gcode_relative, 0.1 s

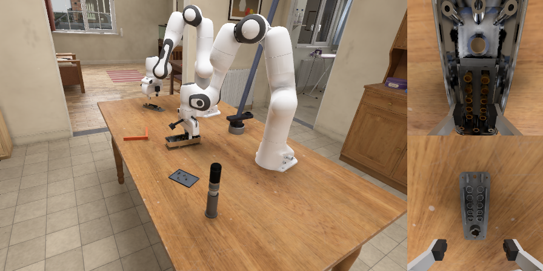R 348 -578 96, 0 0 -100, -85 -53 0, 78. L 356 23 56, 0 5 -100, -4 -100 -5, 31. Camera 879 1028 630, -47 -76 -45, -87 50 6

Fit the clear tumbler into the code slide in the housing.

T1 G91 G1 X0.0 Y0.1 Z0.0
T2 G91 G1 X0.1 Y0.6 Z4.4
